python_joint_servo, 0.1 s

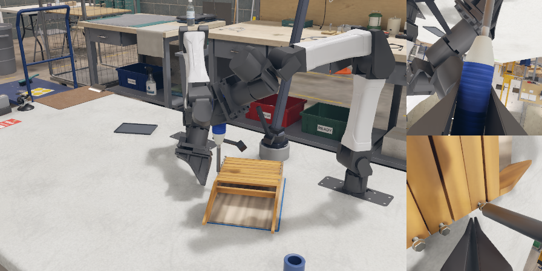R joints 45 1 134 8 107 101, 343 -22 44, 61 21 -77, 66 41 63, 3. L joints 31 -5 103 36 41 -34, 323 15 226, 3 -89 -46, 100 5 -3, 37. Camera 1151 657 618, -71 -59 -38, -64 77 -2
right.servo_j([0.794, 0.015, 2.338, 0.146, 1.859, 1.764])
right.gripper.move(0.003)
left.servo_j([0.535, -0.084, 1.789, 0.630, 0.723, -0.592])
left.gripper.move(0.037)

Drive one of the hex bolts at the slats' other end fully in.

left.servo_j([0.535, -0.075, 1.789, 0.629, 0.723, -0.592])
left.gripper.move(0.027)
